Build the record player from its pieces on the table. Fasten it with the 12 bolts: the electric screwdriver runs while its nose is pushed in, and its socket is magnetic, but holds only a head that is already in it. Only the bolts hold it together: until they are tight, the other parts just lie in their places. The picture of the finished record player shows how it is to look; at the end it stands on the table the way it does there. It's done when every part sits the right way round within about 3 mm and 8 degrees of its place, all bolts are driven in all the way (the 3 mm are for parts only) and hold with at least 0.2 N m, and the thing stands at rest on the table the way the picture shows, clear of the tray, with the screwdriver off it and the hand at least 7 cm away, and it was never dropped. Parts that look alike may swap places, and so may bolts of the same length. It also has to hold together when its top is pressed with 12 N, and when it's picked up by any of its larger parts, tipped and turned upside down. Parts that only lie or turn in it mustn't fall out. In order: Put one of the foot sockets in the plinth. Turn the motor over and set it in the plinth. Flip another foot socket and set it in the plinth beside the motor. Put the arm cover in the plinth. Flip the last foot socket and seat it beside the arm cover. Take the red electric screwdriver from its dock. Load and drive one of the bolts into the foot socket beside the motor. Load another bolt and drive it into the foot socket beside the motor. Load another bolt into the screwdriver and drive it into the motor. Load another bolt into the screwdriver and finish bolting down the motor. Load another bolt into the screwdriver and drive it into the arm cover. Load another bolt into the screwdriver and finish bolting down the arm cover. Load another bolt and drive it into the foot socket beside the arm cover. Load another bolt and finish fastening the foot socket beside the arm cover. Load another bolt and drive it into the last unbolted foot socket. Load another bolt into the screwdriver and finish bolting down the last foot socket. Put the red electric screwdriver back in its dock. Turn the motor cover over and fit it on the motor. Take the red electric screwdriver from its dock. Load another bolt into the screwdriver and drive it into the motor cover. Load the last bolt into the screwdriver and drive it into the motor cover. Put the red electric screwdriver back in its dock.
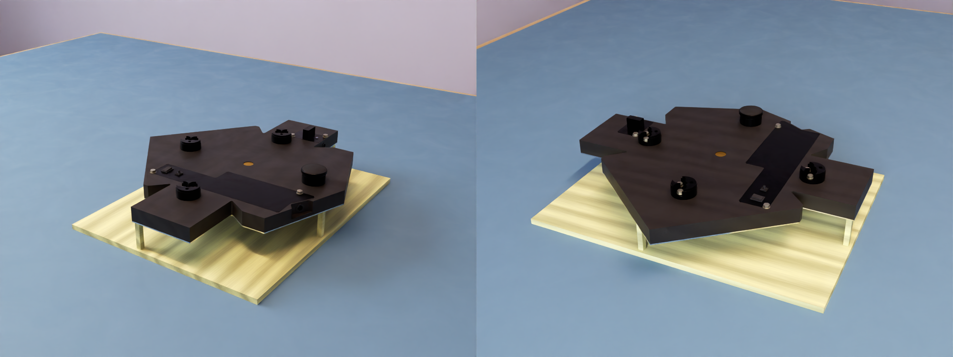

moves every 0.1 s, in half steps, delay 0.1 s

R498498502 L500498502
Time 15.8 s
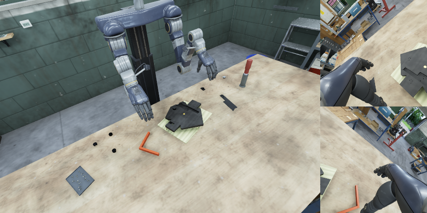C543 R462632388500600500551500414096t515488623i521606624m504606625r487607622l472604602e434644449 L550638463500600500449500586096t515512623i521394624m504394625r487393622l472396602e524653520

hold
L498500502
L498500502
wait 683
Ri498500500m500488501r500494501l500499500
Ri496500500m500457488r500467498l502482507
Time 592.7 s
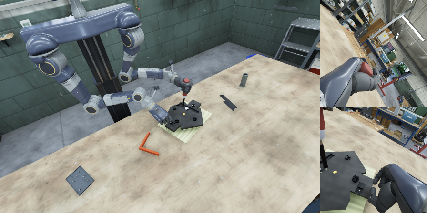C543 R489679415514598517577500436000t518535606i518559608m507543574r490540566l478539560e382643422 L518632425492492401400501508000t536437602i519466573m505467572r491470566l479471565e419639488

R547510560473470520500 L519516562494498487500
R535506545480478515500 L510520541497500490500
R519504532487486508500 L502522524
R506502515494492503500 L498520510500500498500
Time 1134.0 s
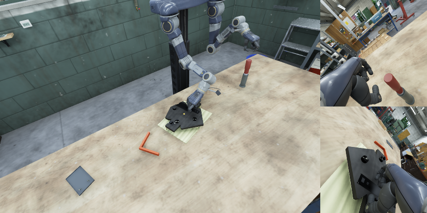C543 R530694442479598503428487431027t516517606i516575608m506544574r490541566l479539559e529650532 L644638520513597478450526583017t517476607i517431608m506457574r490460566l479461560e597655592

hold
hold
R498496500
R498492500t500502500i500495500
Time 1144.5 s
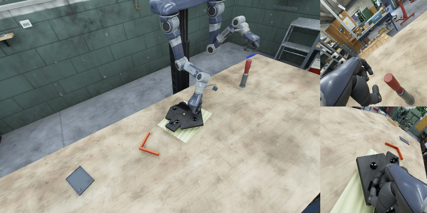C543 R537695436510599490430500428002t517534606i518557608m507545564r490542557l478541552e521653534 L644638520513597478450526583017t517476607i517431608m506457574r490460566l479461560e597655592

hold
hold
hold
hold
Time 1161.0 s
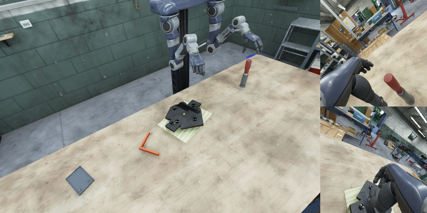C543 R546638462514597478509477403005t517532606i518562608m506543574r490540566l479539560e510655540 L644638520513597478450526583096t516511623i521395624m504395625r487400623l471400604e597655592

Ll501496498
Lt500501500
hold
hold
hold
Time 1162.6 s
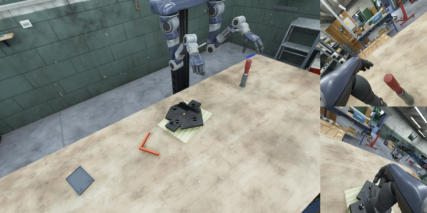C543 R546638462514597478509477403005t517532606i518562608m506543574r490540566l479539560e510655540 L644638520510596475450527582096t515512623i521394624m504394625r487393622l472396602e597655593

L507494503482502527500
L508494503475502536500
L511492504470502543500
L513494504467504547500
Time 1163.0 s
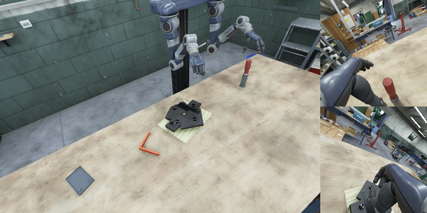C543 R546638462514597478509477403005t517532606i518562608m506543574r490540566l479539560e510655540 L645637520486590459444527578096t515512623i521394624m504394625r487393622l472396602e597655592

L513498504465504550500
L511504504465502550500
L511516504467502549500
L508532503467504549500
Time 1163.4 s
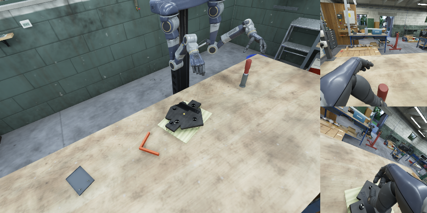C543 R546638462514597478509477403005t517532606i518562608m506543574r490540566l479539560e510655540 L647637520454565439436524573096t515512623i521394624m504394625r487393622l472396602e595655593

L507548505465504550500
L505560505465504550500
L505564503467502549500
L505562503469502547500
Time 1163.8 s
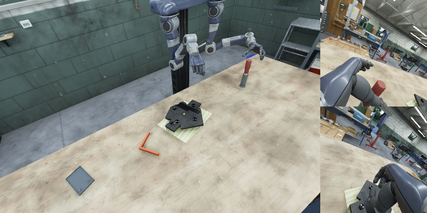C543 R546638462514597478509477403005t517532606i518562608m506543574r490540566l479539560e510655540 L648649520435525428430517569096t515512623i521394624m504394625r487393622l472396602e591655595

L502556502472502541500
L500542502478502531500
L498528500485502522500
L498514500492500513500
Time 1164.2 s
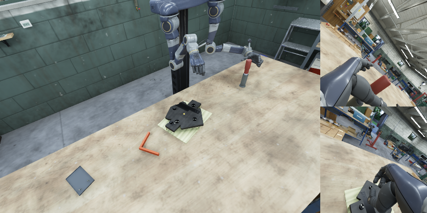C543 R546638462514597478509477403005t517532606i518562608m506543574r490540566l479539560e510655540 L648657520431495428428511568096t515512623i521394624m504394625r487393622l472396602e591655595

L498504500497500505500
L498500500
hold
hold
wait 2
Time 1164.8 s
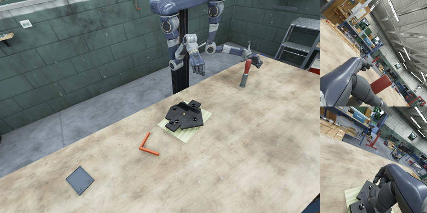C543 R546638462514597478509477403005t517532606i518562608m506543574r490540566l479539560e510655540 L648658520431493428427510568096t515512623i521394624m504394625r487393622l472396602e591655595

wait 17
L493498497
L486496490
L477492479500502500500
L467492468
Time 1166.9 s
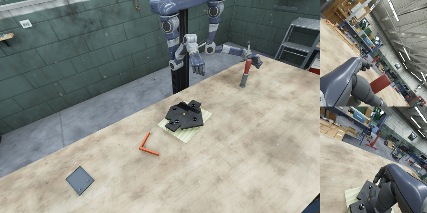C543 R546638462514597478509477403005t517532606i518562608m506543574r490540566l479539560e510655540 L646657517431493428428510569096t515512623i521394624m504394625r487393622l472396602e590655596

L462492461
L459494457500500498500
L460496459
L464496465
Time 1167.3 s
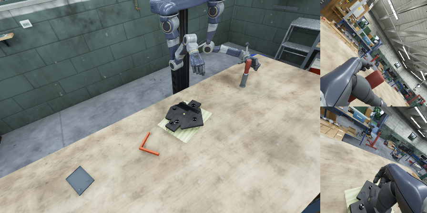C543 R546638462514597478509477403005t517532606i518562608m506543574r490540566l479539560e510655540 L637656508430493429428511569096t515512623i521394624m504394625r487393622l472396602e587655599

L472496472
L479496479
L486498488
L491498493
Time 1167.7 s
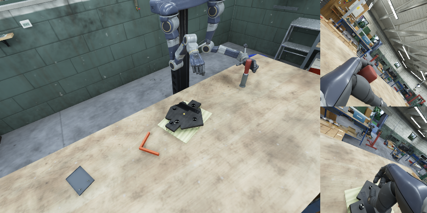C543 R546638462514597478509477403005t517532606i518562608m506543574r490540566l479539560e510655540 L633656503431493428428511569096t515512623i521394624m504394625r487393622l472396602e586655600

hold
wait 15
Lt500499500i500503501
Lt504487503i500527503m500512501r500504501
Lt512464503i499558486m501541492r500526500l501514506
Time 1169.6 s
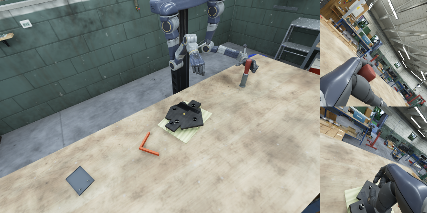C543 R546638462514597478509477403005t517532606i518562608m506543574r490540566l479539560e510655540 L632656502431493428428511569096t515512623i521396625m504394625r487393622l472396602e586655601

Lt516442492i499563456m501562464r502565475l504547503
Lt513443483i500536441m501553443r503565448l507567478
Lt507458480i500509456r503541441l505551451
Lt502477484i500497480m500505472r501508459l502522450
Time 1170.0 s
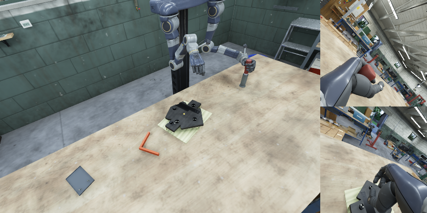C543 R546638462514597478509477403005t517532606i518562608m506543574r490540566l479539560e510655540 L632656502431493428428511569000t531452616i521462579m505459582r490462587l478454596e586655601

Lt503487488i500496486m500500485r500498482
L503500504500500500500t502489490m500499485r500496483l499496481
Lt501492492i500495485m501498484r500495482l499495480
Lt500491493i500494484m501497483r500494482l499493479
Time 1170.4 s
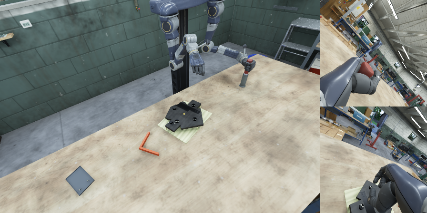C543 R545638462514597478509477403005t517532606i518562608m506543574r490540566l479539560e510655540 L632655502430492429428511569000t535439604i520462576m505461577r490466573l479466571e586655601

Li500493484m501496482r499493481l499493480
Lt500493495i500493483m500496482r499491482l499491480
Lt500492496m500495481r499491479l499491479
Li500493482m500494480r499490481
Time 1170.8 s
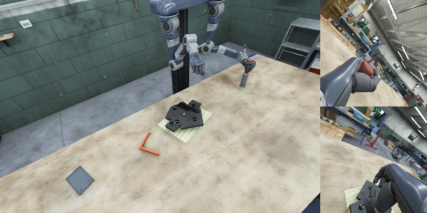C543 R546638462514597478509477403005t517532606i518562608m506543574r490540566l479539560e510655540 L632655502430492429428511569000t535439602i520463575m506462576r491467572l479467571e586655601

Lt500491496m500494479r499491478l499491478
Lm500494479r499490480
Lt499490494i500493482m500494478r499491478l499491478
Lt499489494m500493480r499490479l499492478
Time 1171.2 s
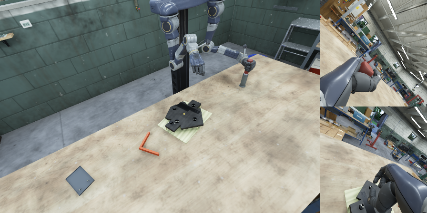C543 R546638462514597478509477403005t517532606i518562608m506543574r490540566l479539560e510655540 L632655502430492429429511569000t535438603i520463575m505462575r491467572l479468570e586655600

Lm500493479r499491477l500492477
Lt499488493i500493482m500494477r499490478
L501500506t498488492i500493481m500494478l500492476
Lt498487492m500494476r499490477
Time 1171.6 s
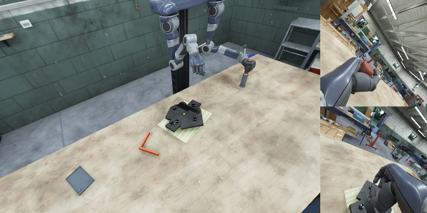C543 R546638462514597478509477403005t517532606i518562608m506543574r490540566l479539560e510655540 L632655502430492429429512569000t535438604i520464575m505463575r491468571l480469570e587655600

Lm500494477
Li500493481l499491476
Lt498487491i500493480m500493476r499490476
Ll499491476
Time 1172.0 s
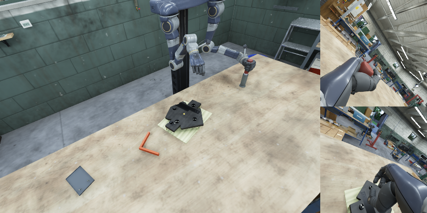C543 R546638462514597478509477403005t517532606i518562608m506543574r490540566l479539560e510655540 L632655502430492429429512569000t535438604i520464574m506464574r491469571l480470569e587655600

Ll499491476
Li500493480r498490476
Li500493479l499491475
Lt498488492
Li500493479r499489476
Li500493479l499490476
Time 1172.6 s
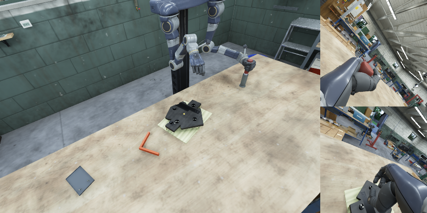C543 R546638462514597478509477403005t517532606i518562608m506543574r490540566l479539560e510655540 L632655502430492429429512569000t535438604i520465574m506465574r491470570l480472568e587655600

hold
Li500493478
hold
Lt498488493
Li500493478
hold
hold
hold
hold
Lm499492476
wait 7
L501498506
L499492506
L499484506
L497472505r498489476
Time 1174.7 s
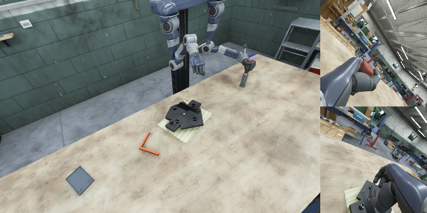C543 R546638462514597478509477403005t517532606i518562608m506543574r490540566l479539560e510655540 L632654502430492429429512569000t535438604i520465574m505466573r491470570l480472568e586655601

L495458505m500491477
L495446505
L496440503502500500500
L496432503
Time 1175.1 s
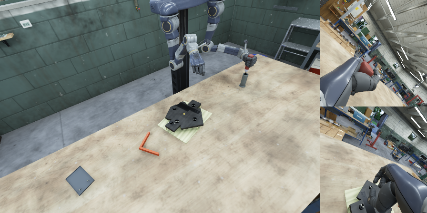C543 R546638462514597478509477403005t517532606i518562608m506543574r490540566l479539560e510655540 L631643502430492429429512569000t535438604i520465574m505466573r491470570l480472568e585655601

L496426503t497487492
L492424503
L482428505
L466440503
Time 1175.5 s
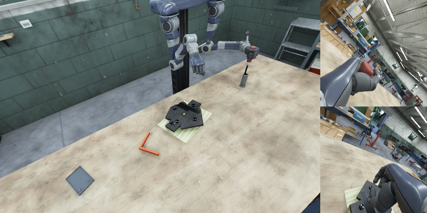C543 R546638462514597478509477403005t517532606i518562608m506543574r490540566l479539560e510655540 L630628502430492429429512569000t535438604i520465574m505466573r491470570l480472568e586655601

L449456499500498500500
L439470499t498487491
L441480501
L456488500
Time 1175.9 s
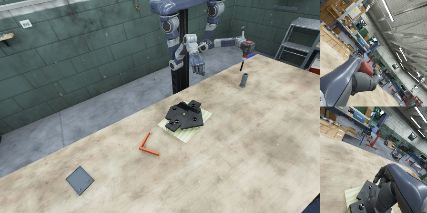C543 R546638462514597478509477403005t517532606i518562608m506543574r490540566l479539560e510655540 L618620502431491429428512568000t535437604i520465573m505466573r491470570l480472568e581653607

L474494502l498490477
L488498502r499489476
hold
hold
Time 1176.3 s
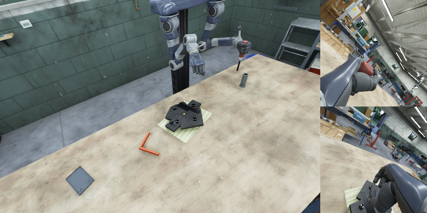C543 R546638462514597478509477403005t517532606i518562608m506543574r490540566l479539560e510655540 L615620502431491429428512568000t535437604i520465573m505466573r491470570l480472567e579653609

L498498502500500498500l498489478
hold
hold
Lt497488492
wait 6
Ll499489478
hold
hold
hold
hold
Lt498488493l498489478
B500496500
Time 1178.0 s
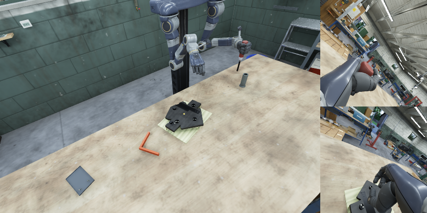C543 R546638462514597478509477403005t517532606i518562608m506543574r490540566l479539560e510655540 L615620502431491429428512568000t535437603i520465573m505466573r491470570l481472567e579653609

Ll498489479 B501490500
B502484500
B502477500
B502471500
